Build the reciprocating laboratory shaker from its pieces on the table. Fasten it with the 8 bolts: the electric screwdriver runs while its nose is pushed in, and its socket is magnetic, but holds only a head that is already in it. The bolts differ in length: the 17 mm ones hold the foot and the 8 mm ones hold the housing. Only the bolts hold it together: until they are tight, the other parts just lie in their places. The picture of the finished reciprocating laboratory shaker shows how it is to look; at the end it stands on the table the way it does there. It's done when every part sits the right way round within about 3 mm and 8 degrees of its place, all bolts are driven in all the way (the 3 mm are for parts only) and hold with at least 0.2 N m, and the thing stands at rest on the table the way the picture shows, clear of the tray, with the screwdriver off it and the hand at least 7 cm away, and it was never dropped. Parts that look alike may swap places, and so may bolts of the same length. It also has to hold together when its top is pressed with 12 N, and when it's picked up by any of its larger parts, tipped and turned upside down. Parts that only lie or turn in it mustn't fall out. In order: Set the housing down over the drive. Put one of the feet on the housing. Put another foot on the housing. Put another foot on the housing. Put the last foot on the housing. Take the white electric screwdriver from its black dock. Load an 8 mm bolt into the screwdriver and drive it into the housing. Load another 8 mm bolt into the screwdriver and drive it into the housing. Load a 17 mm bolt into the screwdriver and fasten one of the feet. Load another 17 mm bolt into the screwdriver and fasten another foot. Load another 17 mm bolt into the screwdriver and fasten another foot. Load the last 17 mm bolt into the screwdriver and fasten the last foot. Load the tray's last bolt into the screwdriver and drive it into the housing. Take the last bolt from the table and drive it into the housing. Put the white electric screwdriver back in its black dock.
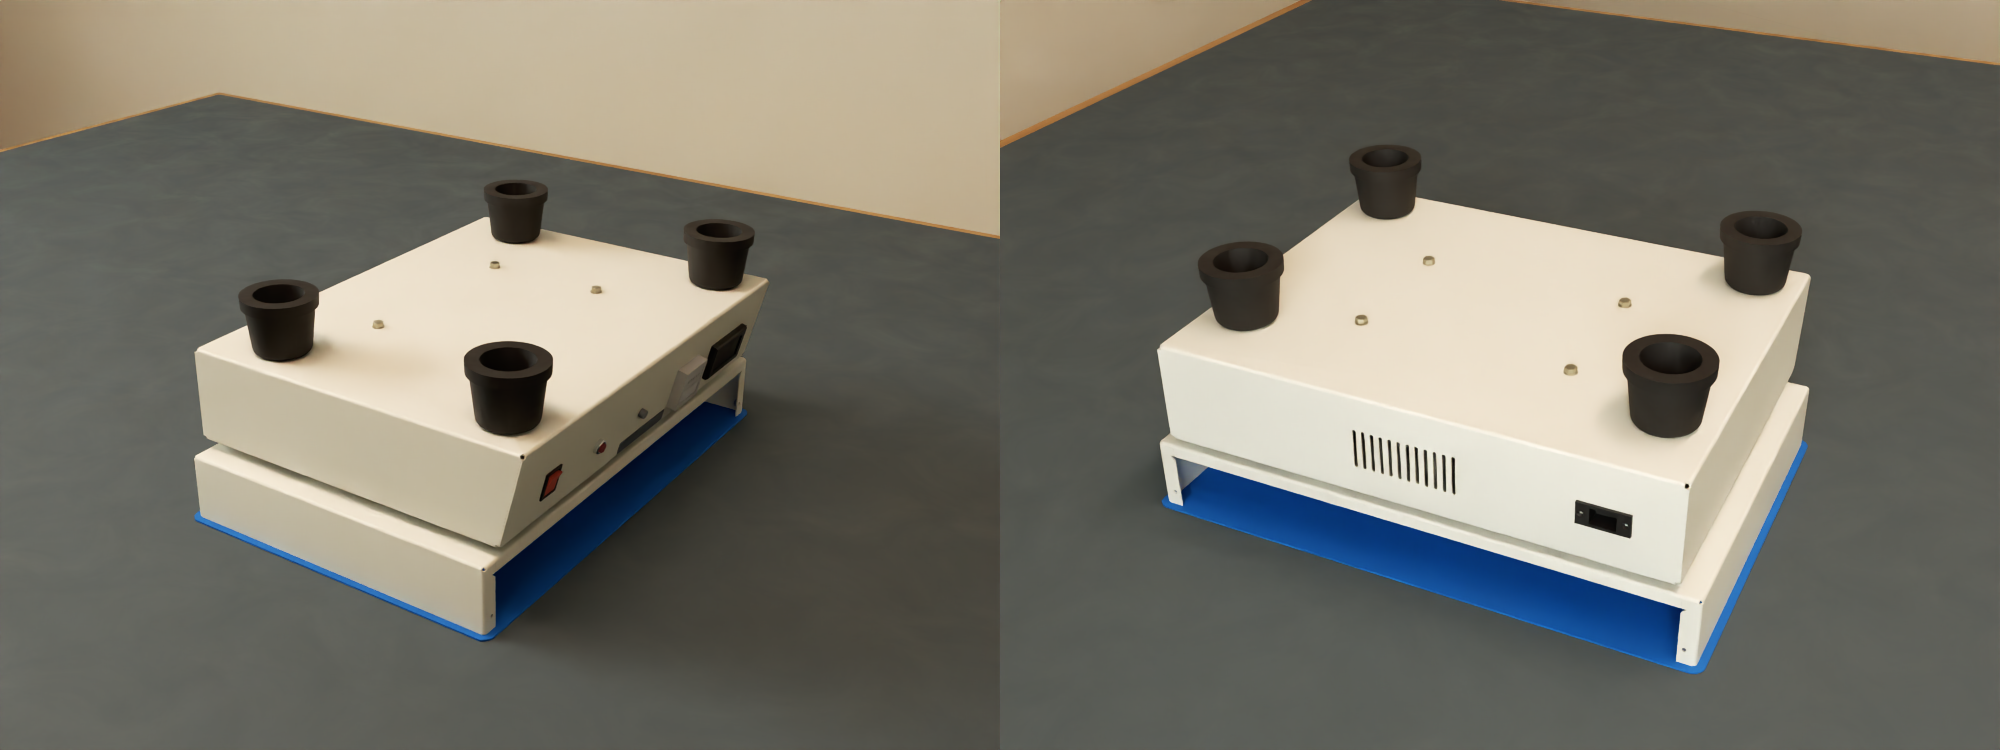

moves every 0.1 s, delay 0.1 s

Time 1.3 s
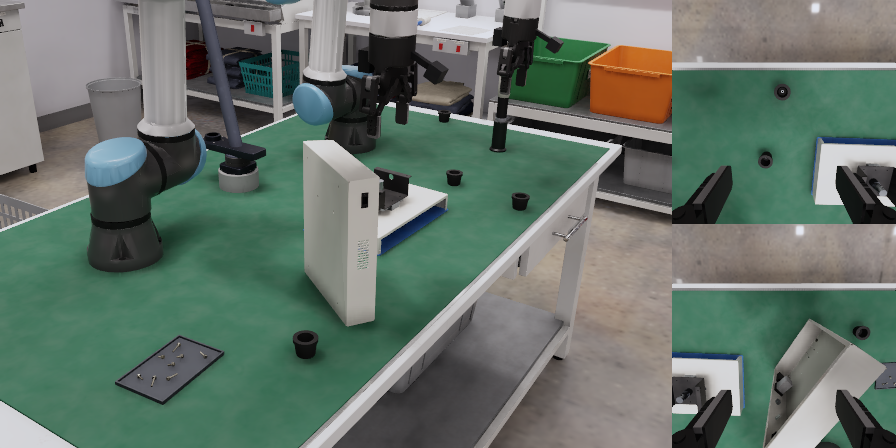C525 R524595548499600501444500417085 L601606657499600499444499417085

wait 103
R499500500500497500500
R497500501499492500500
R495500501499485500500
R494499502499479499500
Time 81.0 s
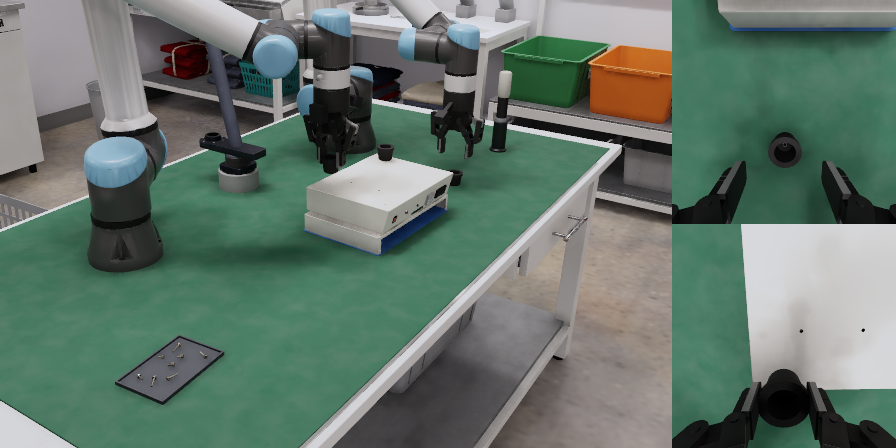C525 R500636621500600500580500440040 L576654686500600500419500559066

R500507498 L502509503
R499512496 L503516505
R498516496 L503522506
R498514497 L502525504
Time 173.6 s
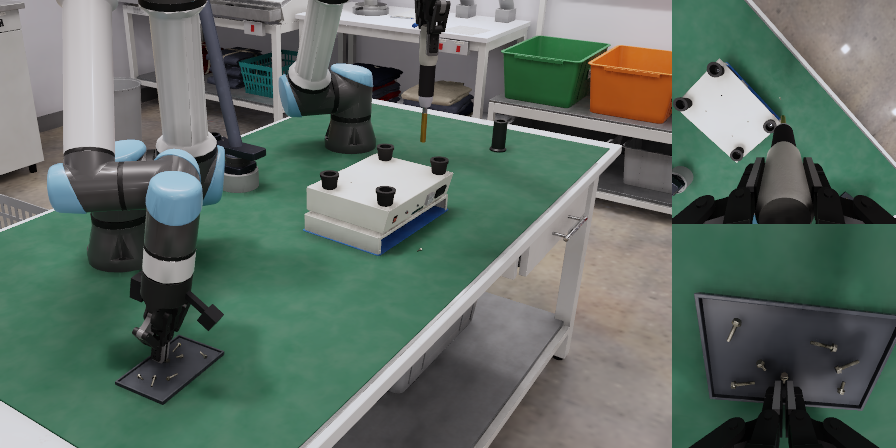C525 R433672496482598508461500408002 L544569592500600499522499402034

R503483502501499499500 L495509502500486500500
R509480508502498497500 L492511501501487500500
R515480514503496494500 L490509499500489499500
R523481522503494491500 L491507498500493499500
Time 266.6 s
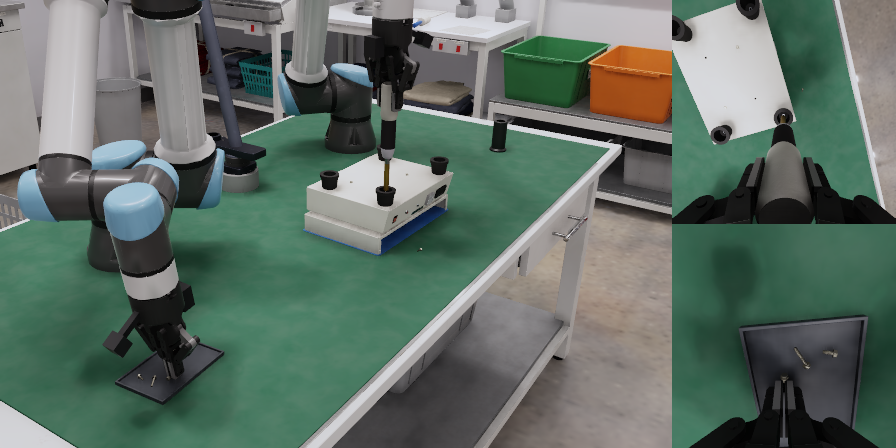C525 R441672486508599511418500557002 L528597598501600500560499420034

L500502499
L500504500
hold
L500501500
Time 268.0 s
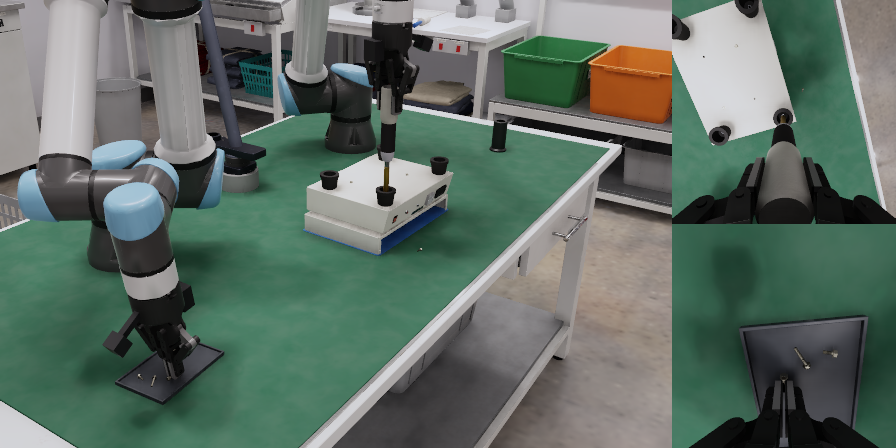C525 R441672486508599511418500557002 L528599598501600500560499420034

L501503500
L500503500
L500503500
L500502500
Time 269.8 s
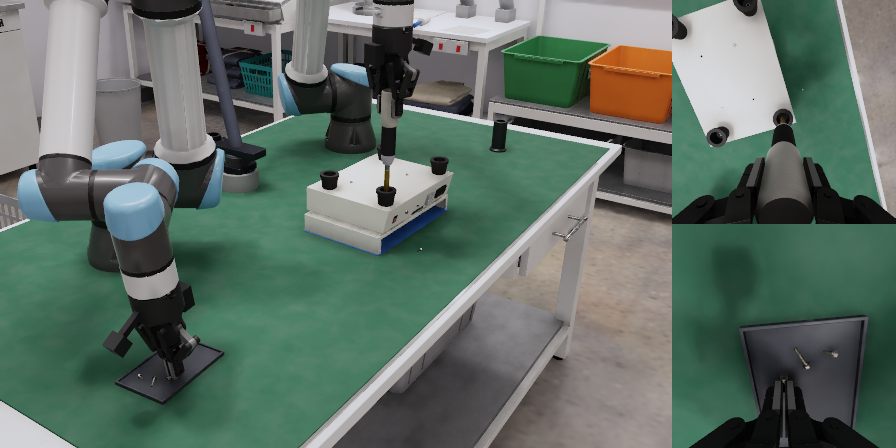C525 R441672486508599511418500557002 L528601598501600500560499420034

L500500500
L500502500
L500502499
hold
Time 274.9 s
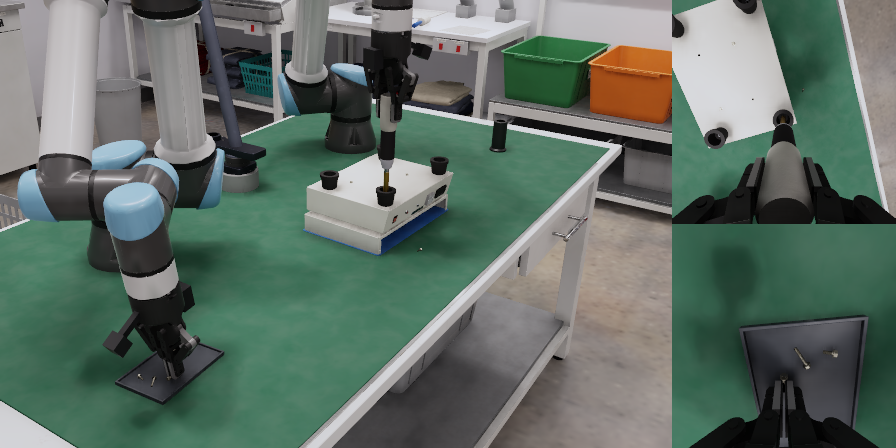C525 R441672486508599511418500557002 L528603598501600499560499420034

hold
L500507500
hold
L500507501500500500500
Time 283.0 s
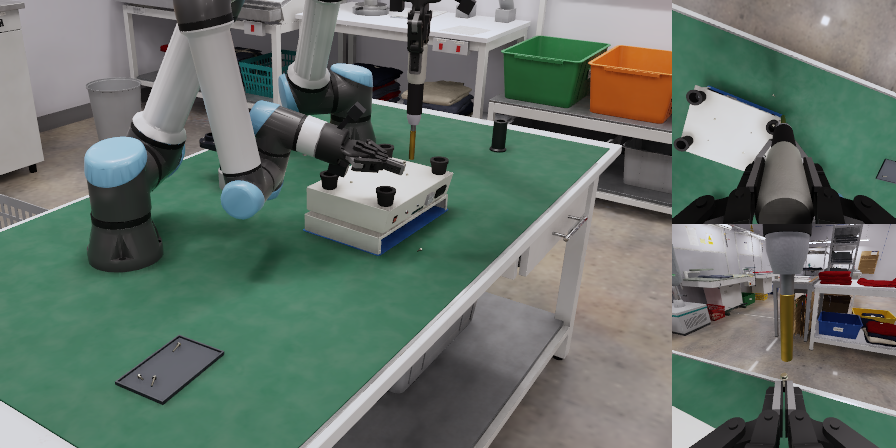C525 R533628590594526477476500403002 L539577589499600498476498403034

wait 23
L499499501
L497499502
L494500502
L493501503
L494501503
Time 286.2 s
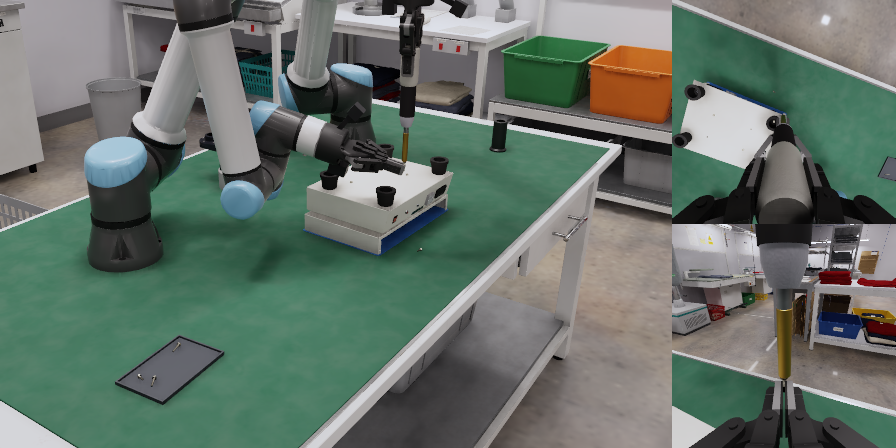C525 R533628590594526477476500403002 L536579590499600499476498403034

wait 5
L501500499500503499500
L501501499500507499500
L501501501500509500500
L501501502500510500500
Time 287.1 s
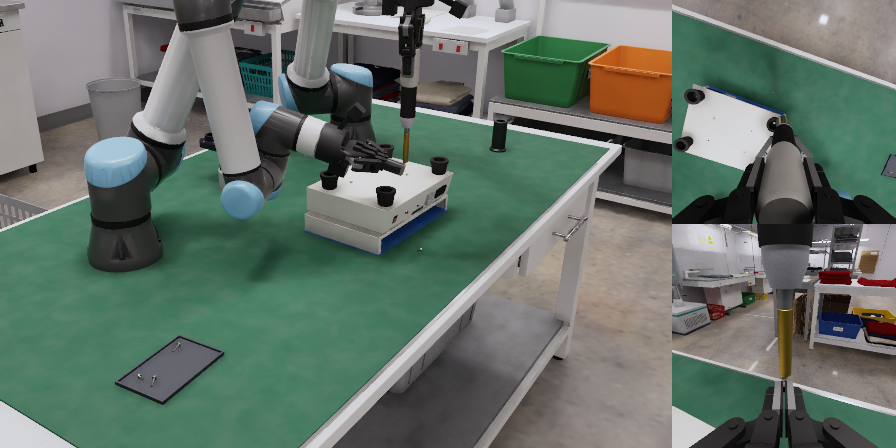C525 R533628590594526477476500403002 L536579590499600499471498404034

L500500502500510500500
L498500501501509500500
L498500500501509500500
L498501499500510500500
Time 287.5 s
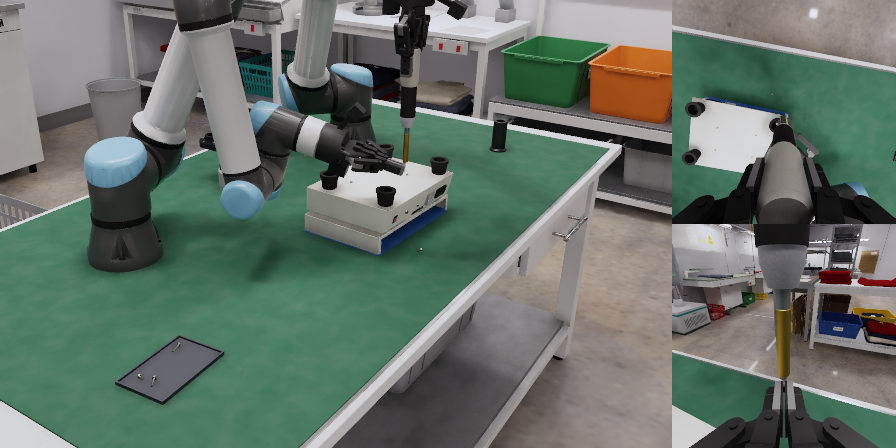C525 R533628590594526477476500403002 L536579590499600498457498410034

L499500498500510500500
L499500498500510500500
L501500498500510500500
L502500498499509500500
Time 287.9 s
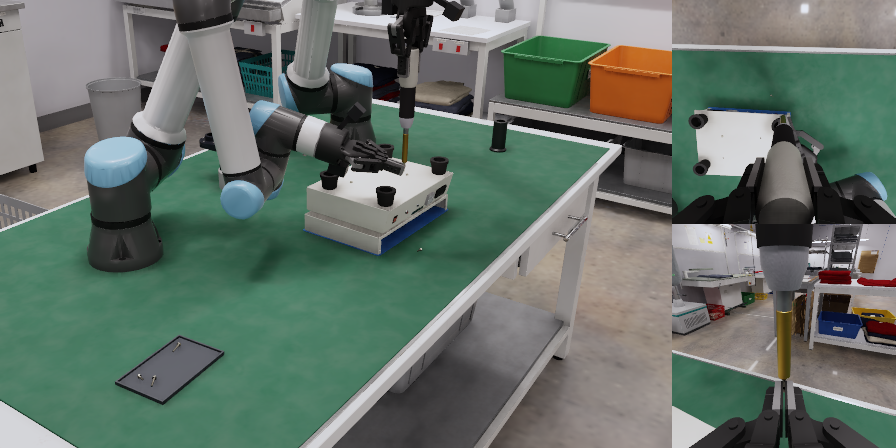C525 R533628590594526477476500403002 L536579590499600499444499417034

L503500500499509500500
L503499502499510500500
L502499503499510499500
L500499503499509499500
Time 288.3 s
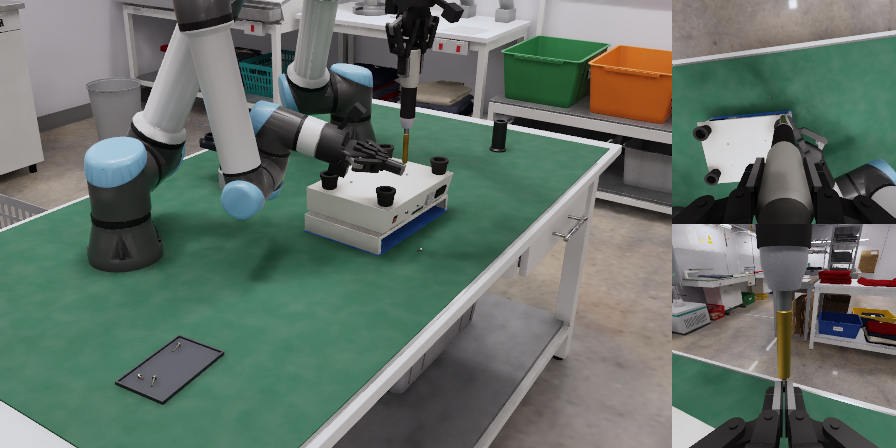C525 R533628590594526477476500403002 L537579590498600499432498426034

L498499502500509499500
R499500500 L497500501501509499500
L498499499501503499500
L500499498501493500500
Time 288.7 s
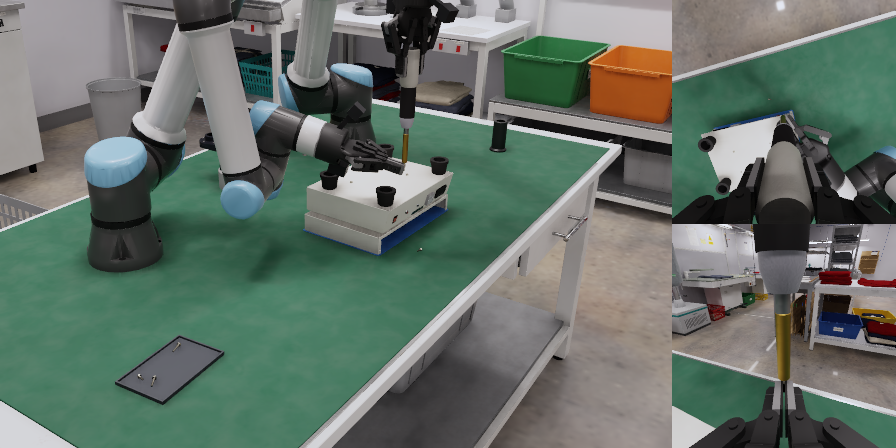C525 R533628590594526477476500403002 L536579590499600498423498437034

L501499498500477500500
L501499499500463500500
L501500500500456500500
L500501500500455500500
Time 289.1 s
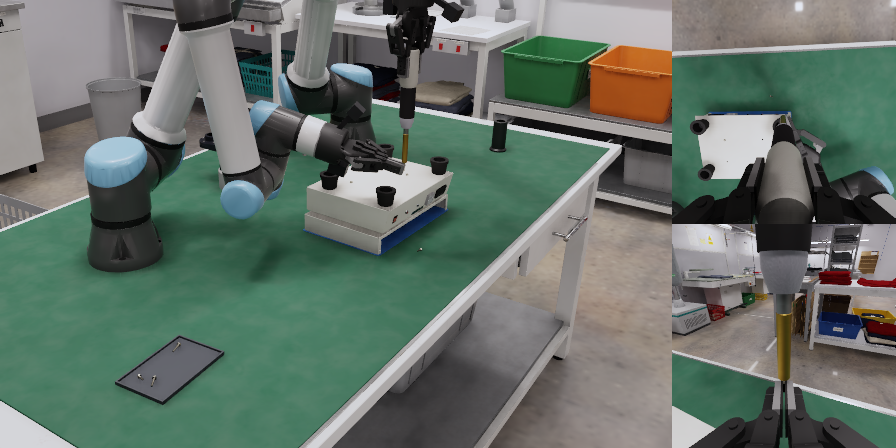C525 R533628590594526477476500403002 L536579590499600499447499415034

L500501500500455500500
L500501500500454500500
L500501500500467500500
L500501500500490500500
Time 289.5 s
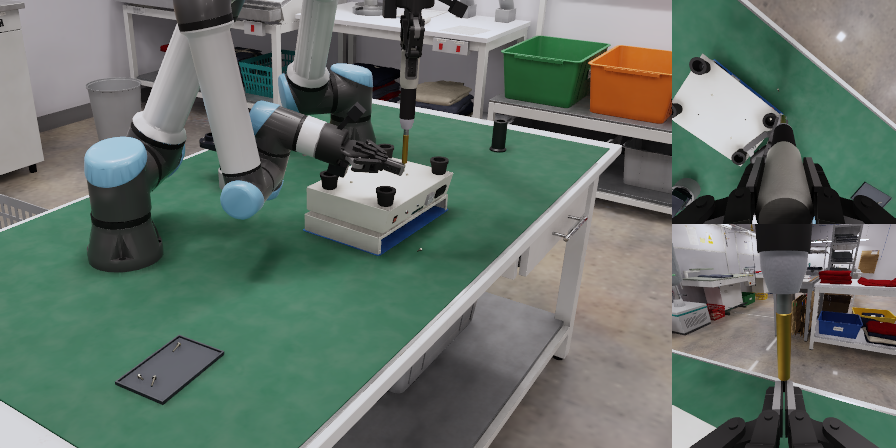C525 R533628590594526477476500403002 L536579590499600499514499401034

L500501500500503500500
L500501500500504500500
L500501500500502500500
hold
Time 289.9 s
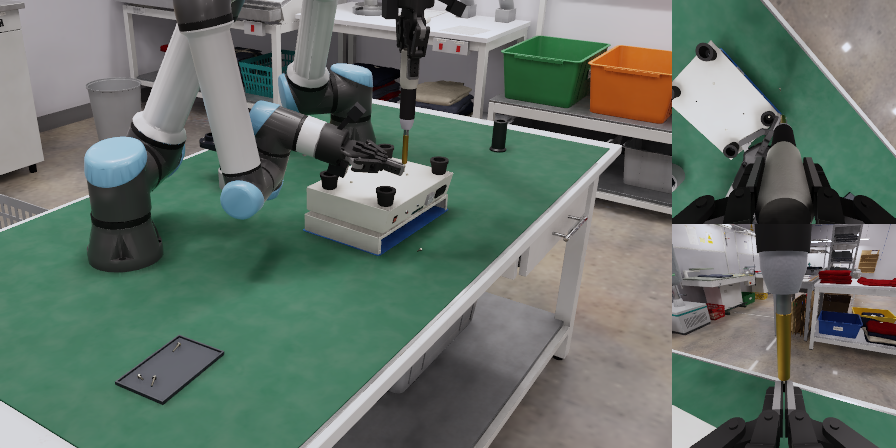C525 R533628590594526477476500403002 L536579590499600499521499402034

hold
hold
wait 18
R500499500500500499514
hold
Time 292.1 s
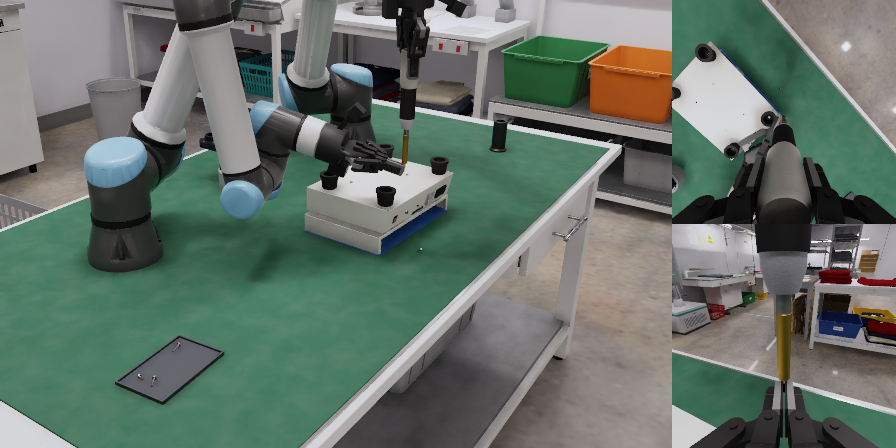C525 R533628590594526477476500403003 L536579590499600499520499402034

hold
hold
hold
hold
R496499500
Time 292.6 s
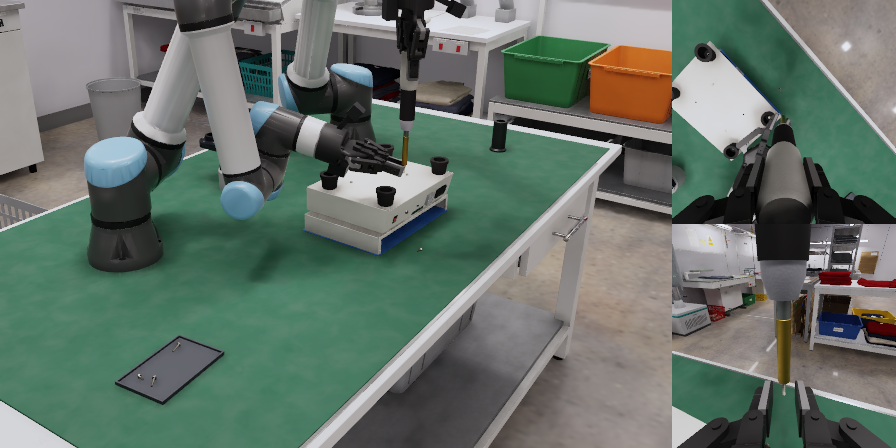C525 R533628590594526477476500403020 L536580590499600499520499402034

R491498502
R487497501499500501500
R483497497498500503500 L500497500
R480499488496499506489 L501495503
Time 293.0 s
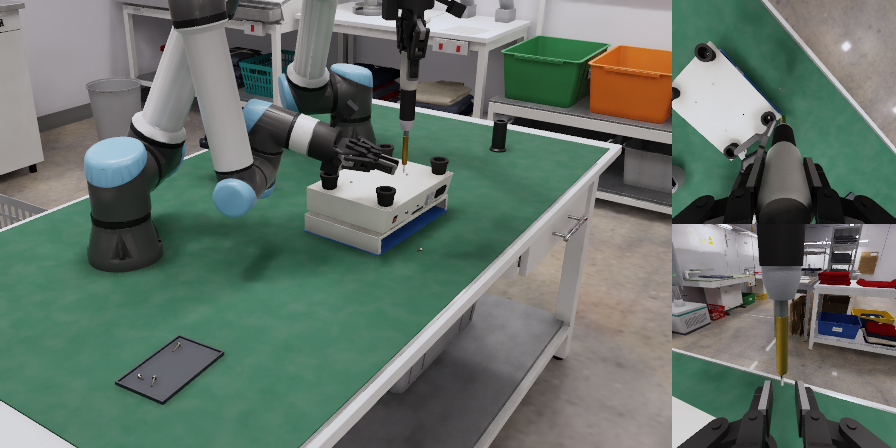C525 R528627590594526477476499403020 L536580590499600499520499402034

R482504477493498510500 L503494507
R485509466491496514500 L507495514
R487513457490495516500 L513497523
R487515451489495518500 L518500534
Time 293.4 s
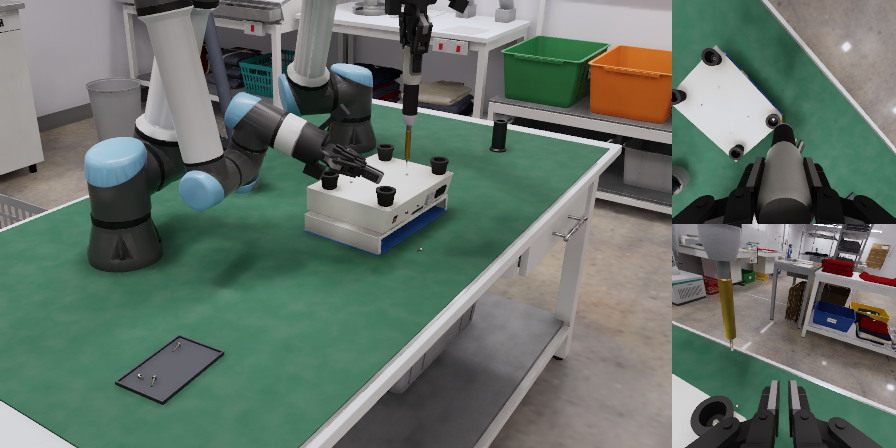C525 R521629579589538477482484403008 L538578594499600498520499402034

R487516449489494519500 L520503543
R488515450489493519500 L521504546501501499500
R489514450490493519500 L522505547
R488513452491492519500 L522506545
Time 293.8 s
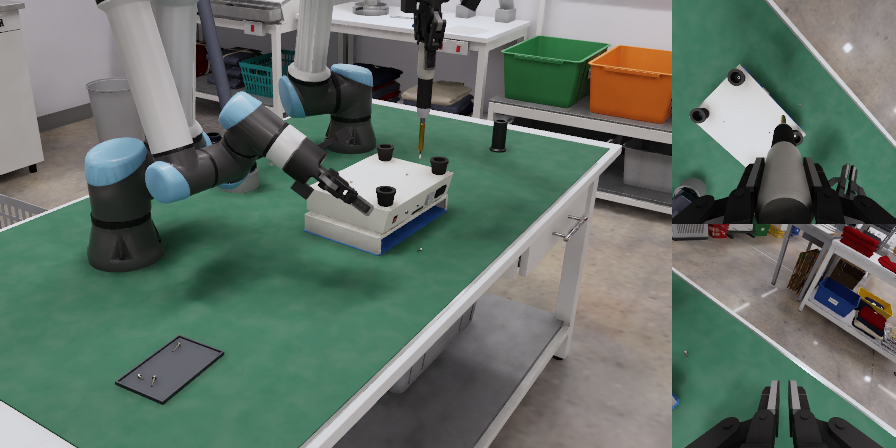C525 R516636557579557478499466406008 L547580613500600499519499402034

R484513455490491519500 L522508545
R478513460491491519500 L521509544
R471513465492491519500 L520508542
R463511470492490519500 L517509536
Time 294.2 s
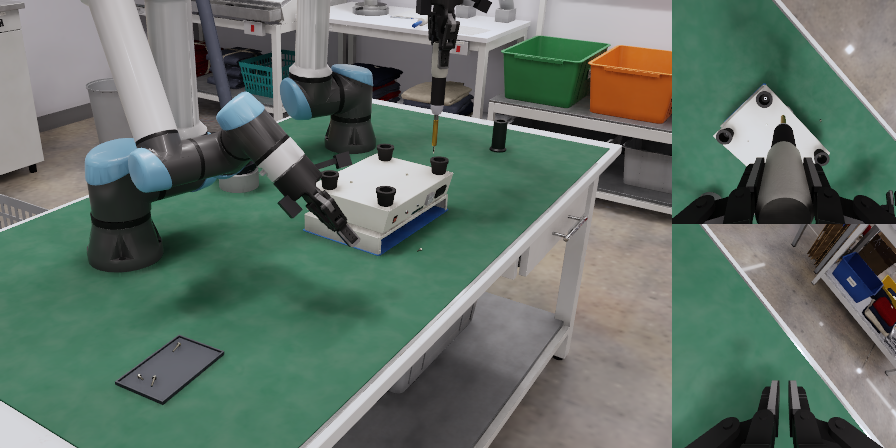C525 R508642538565574480523456413008 L557585633500600499519499402034

R458510475492489519500 L512511527
R454510478493489520500 L507510516
R451509480494488520500 L503508506
R450509481495488520500 L501504501500500499500
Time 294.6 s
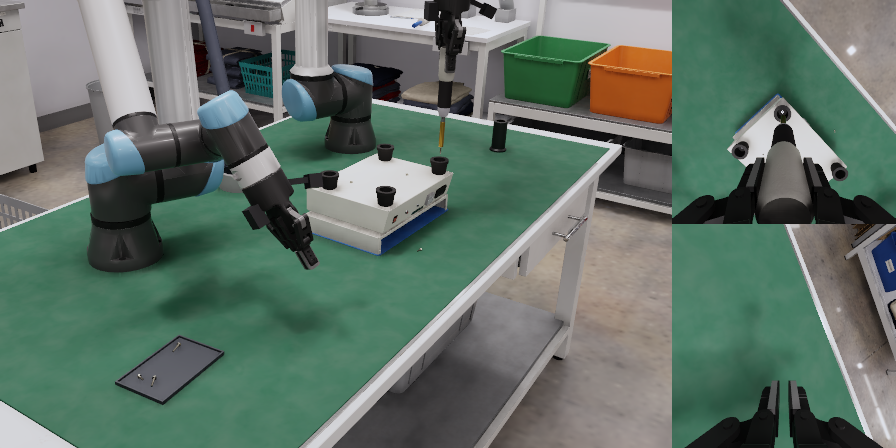C525 R489647527547587482550457424008 L561590643500600499519499402034

R450510480496488519500 L500501500
R450510480497487519500
R451511479497486520500 L500499500
R451511479498486520500
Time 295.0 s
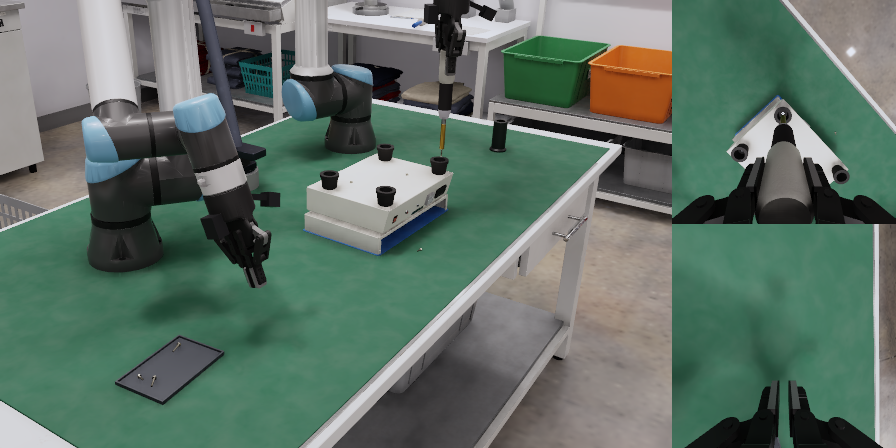C525 R467651518527595484573469439008 L561590643501600499519499402034

R450510479499486519500
R453509481500487518500
R459509484501488516500
R469507488500491513500
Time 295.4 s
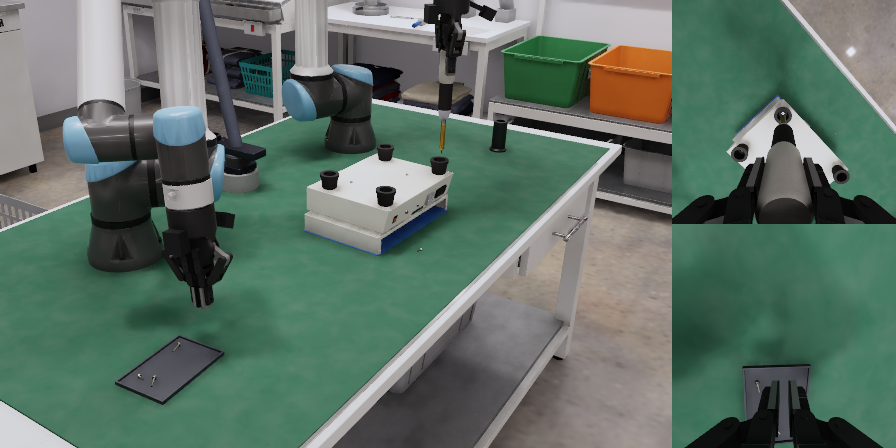C525 R447656510506599487590489457008 L561591643500600499519499402034

R479504492500494509500
R488502495500497506500
hold
R499500499
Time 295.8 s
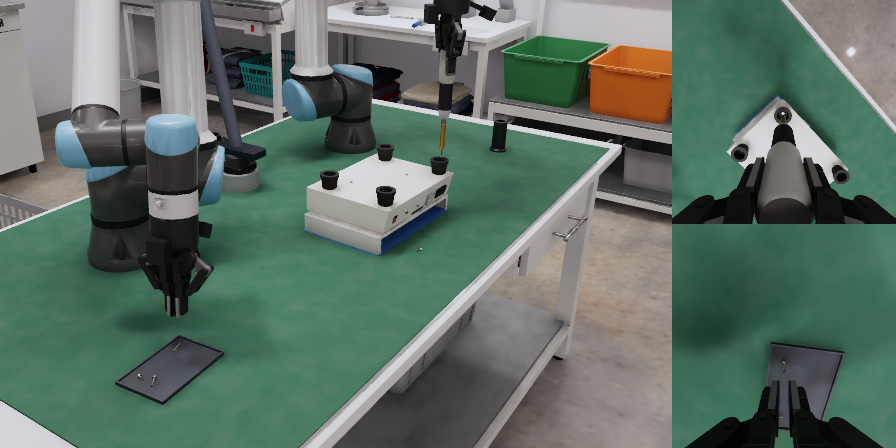C525 R439658507496599488593499464008 L561590643501600499519499402034

hold
hold
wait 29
R500503499 L499501500
R499508498 L499504500
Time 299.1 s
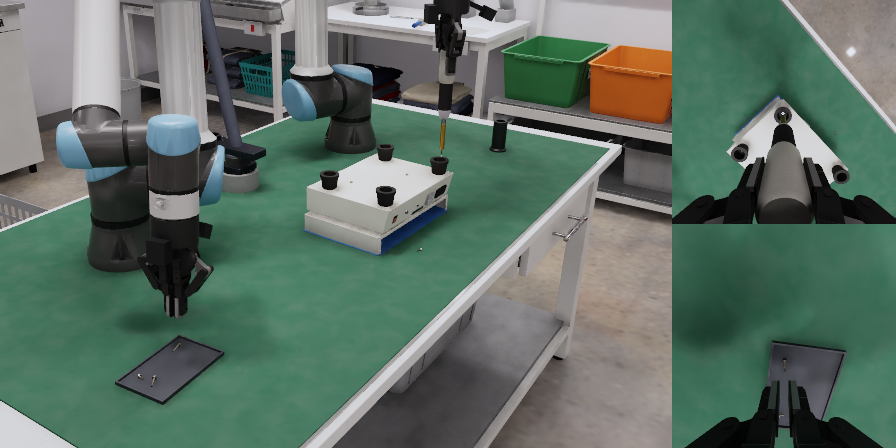C525 R439658507495599488593500464008 L561590643501600499519499402034

R499515496500499500500 L499508500
R499521494 L499512500
R498523493 L498513500
R497520493499500500500 L499509500
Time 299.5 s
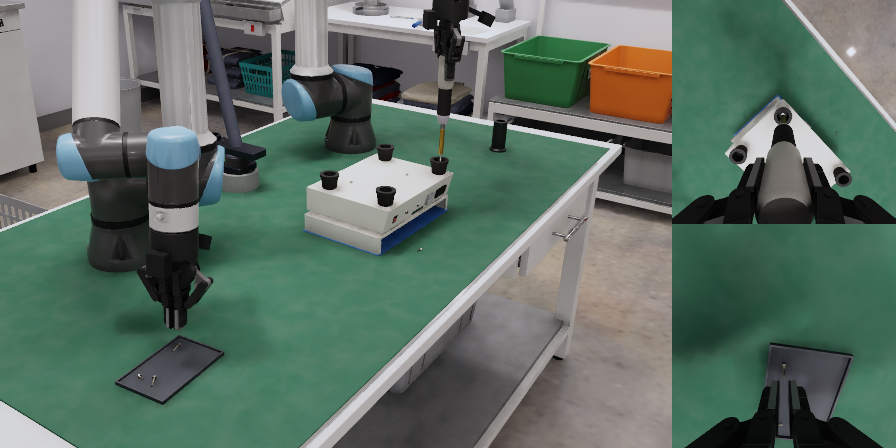C525 R438664505495599488594500465008 L561594643500600499519499402034

R498515495 L499505500
R499511497
R499507499
R499504499
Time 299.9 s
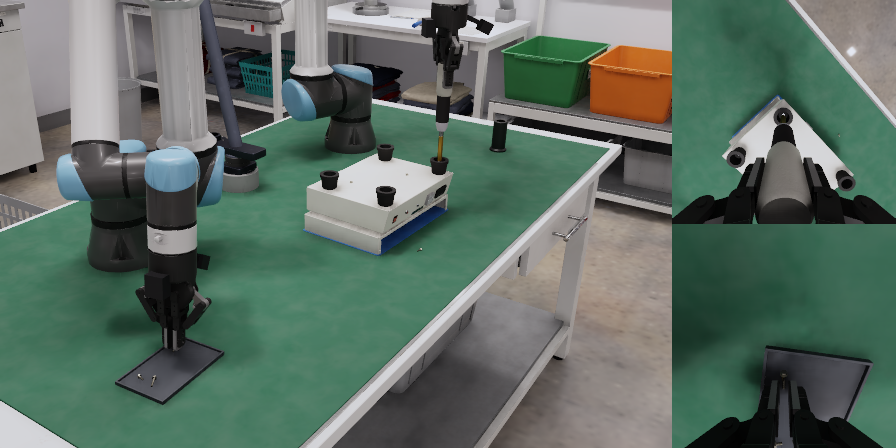C525 R437671503495599487594500465008 L560597643501600499519499402034

R499503500
hold
R500501500
hold
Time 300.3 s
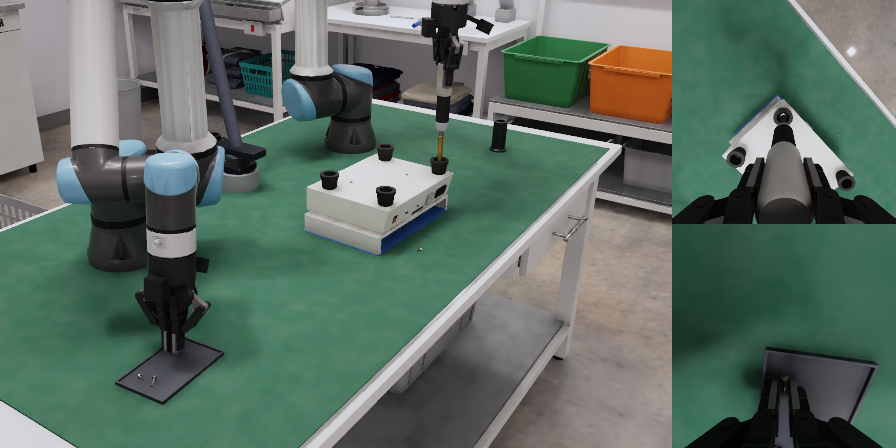C525 R437672502495599487594500465008 L560597643501600499519499402034

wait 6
R500501500500500500495
hold
L501500500
hold
hold
